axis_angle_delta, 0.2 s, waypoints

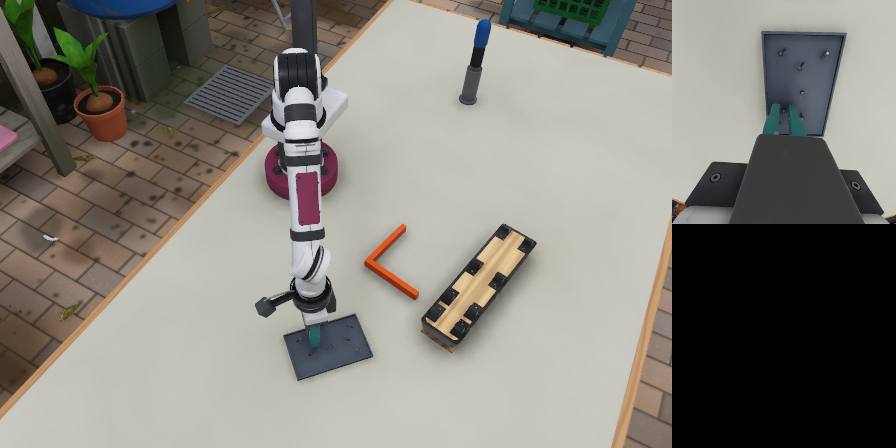R 247 -362 778, 0 0 -100, 70 -72 -1, 12. Camera 539 -804 1764, -31 55 -78, 87 49 1

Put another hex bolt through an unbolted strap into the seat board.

position: 0.1 0.0 0.8; gripper: 2.1
